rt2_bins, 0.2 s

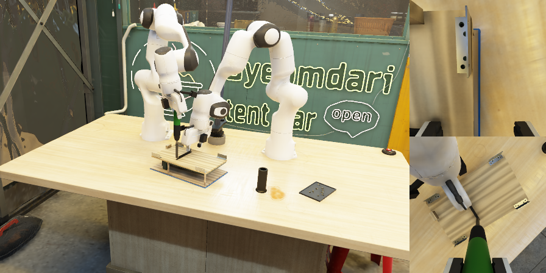R 450 -67 282, -14 17 -98, 74 67 0, 30. L 304 -33 80, 2 -15 -99, -96 29 -6, 78. Camera 1814 463 717, -90 -27 -34, -29 96 3

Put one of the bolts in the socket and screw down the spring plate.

0 128 128 126 128 128 128 255 128 128 128 128 128 128 6
